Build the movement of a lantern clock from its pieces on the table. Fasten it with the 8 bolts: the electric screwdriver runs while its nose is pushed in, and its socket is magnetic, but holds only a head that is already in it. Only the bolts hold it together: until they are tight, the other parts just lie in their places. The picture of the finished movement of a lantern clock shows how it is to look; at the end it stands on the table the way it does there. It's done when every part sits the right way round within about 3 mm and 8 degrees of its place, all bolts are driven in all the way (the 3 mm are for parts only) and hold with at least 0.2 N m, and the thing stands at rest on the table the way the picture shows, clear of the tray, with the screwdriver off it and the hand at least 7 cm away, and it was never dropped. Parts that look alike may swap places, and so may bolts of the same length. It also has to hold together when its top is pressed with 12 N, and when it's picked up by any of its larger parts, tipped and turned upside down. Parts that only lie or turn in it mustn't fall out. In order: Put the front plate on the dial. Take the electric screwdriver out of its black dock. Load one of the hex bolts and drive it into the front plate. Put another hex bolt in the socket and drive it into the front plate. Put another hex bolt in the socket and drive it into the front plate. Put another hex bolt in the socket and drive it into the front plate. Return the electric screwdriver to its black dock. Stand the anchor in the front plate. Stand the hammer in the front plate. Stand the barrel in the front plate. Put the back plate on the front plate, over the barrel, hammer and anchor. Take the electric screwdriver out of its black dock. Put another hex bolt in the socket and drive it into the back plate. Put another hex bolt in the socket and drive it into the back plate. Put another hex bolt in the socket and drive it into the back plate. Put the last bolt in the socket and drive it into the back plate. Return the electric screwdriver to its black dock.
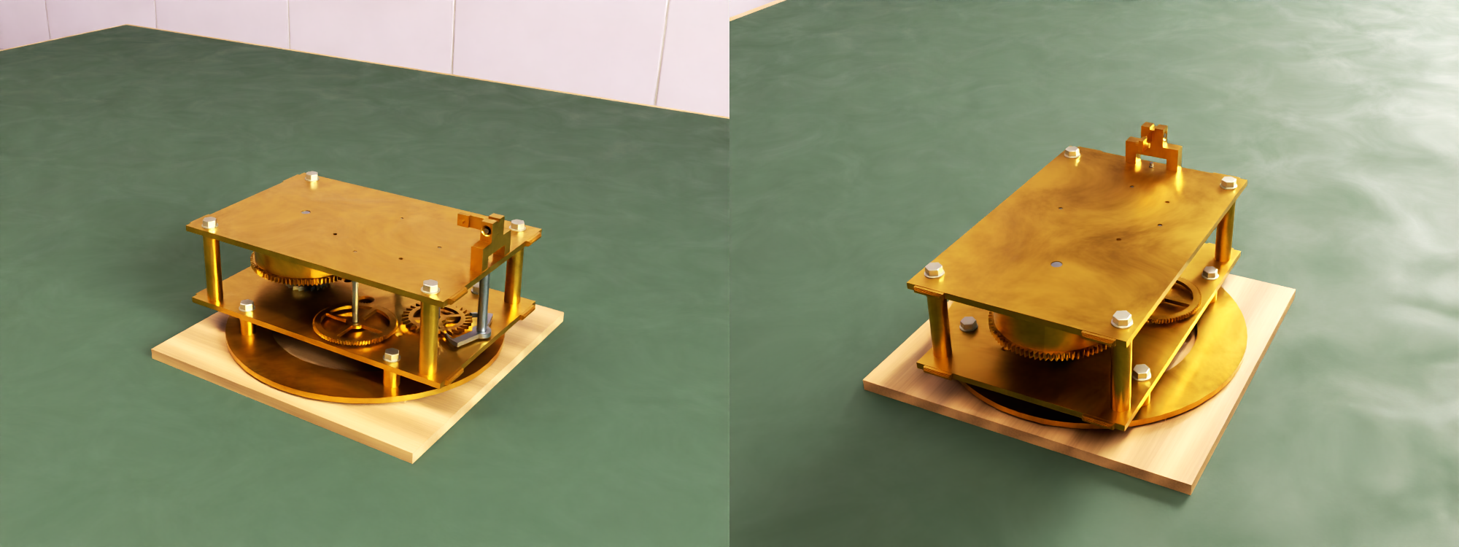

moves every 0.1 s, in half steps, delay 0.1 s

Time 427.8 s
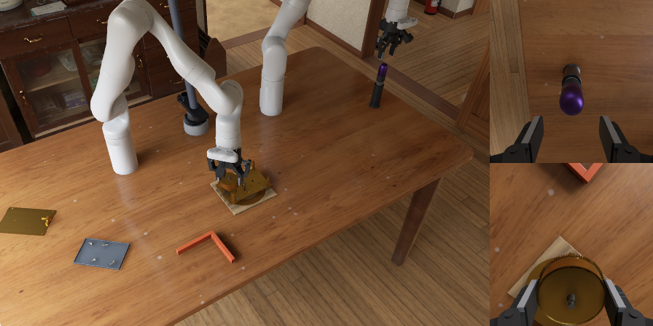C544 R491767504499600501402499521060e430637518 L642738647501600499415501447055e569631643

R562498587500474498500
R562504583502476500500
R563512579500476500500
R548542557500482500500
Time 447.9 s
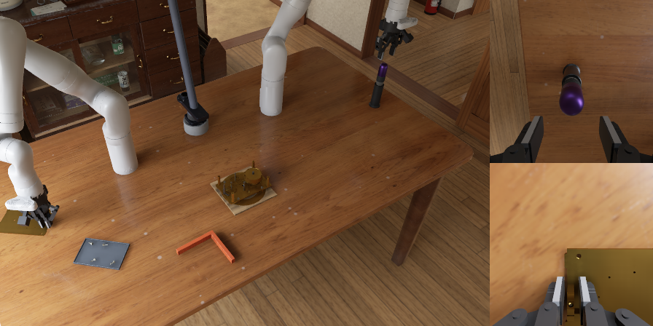C544 R337798481499600501400499508014e347643507 L642738647501600499415501447055e569631643

R502500502500500500486
hold
R500498500
hold
hold
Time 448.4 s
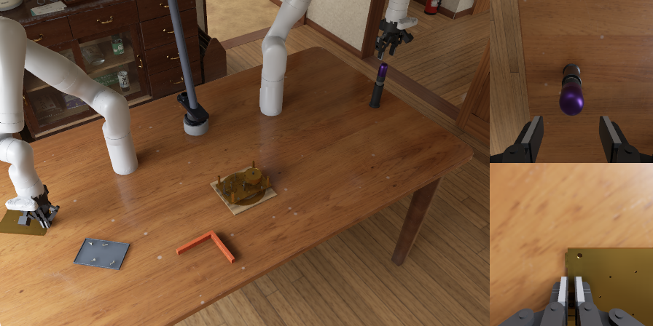C544 R338798481499600501400499508006e347643507 L642738647501600499415501447055e569631643

hold
hold
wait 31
R500484500
R500464500
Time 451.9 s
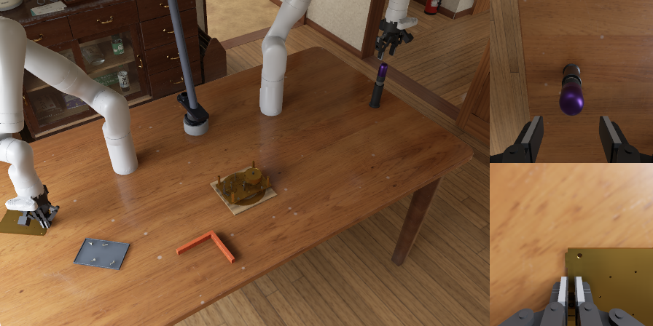C544 R338798481499600502400499508006e347642508 L642738647501600499415501447055e569631643

R513444494500490502500
R534432486500478502500
R558448481500462502500
R571474477500450502500
